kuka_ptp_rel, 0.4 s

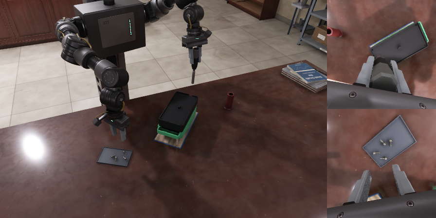R joints 100 12 -123 44 -75 29 11, 683 -272 147, 0 0 -100, -93 -38 0, 42. L joints 127 19 -115 84 -73 25 -33, 617 181 351, 23 -4 -97, -13 -99 0, 29. Torso joints 685. Base. Camera 1420 -508 922, -65 41 -64, 54 84 0

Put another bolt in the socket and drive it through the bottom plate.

R: PTP_REL {A1 -3.09, A2 -0.64, A3 1.11, A4 -2.24, A5 0.91, A6 -1.87, A7 26.74}
L: PTP_REL {A1 -0.37, A2 0.19, A3 -0.02, A4 0.48, A5 0.33, A6 -0.49, A7 0.36}
L: GRIP(0.0)
SET_torso({t1 4.4})
